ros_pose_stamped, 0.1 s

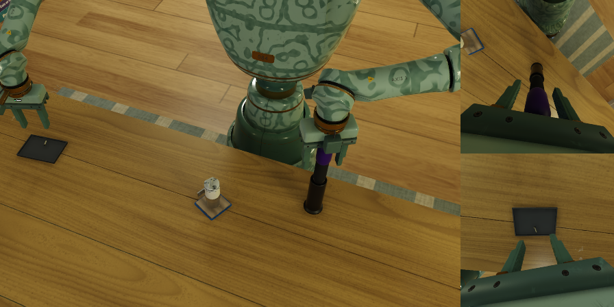R 452 -532 83, 0 0 -100, 33 -95 0, 50. L 386 221 174, 0 1 -100, -48 88 1, 64. Base. Camera 1075 285 989, -60 -25 -76, -37 93 -1
right_pose: {position: {x: 0.4523, y: -0.5323, z: 0.0833}, orientation: {x: 0.986, y: 0.165, z: 0.000, w: 0.000}}
right_gripper: {position: 0.0498}
left_pose: {position: {x: 0.3865, y: 0.2208, z: 0.1743}, orientation: {x: 0.248, y: -0.969, z: -0.004, w: 0.000}}
left_gripper: {position: 0.0643}
base: {forward: 0.0000, left: 0.0000, turn_left: 0.000}

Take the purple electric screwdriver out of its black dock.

right_pose: {position: {x: 0.4523, y: -0.5324, z: 0.0831}, orientation: {x: 0.986, y: 0.165, z: 0.000, w: 0.000}}
left_pose: {position: {x: 0.3878, y: 0.2211, z: 0.1669}, orientation: {x: 0.248, y: -0.969, z: -0.002, w: -0.001}}
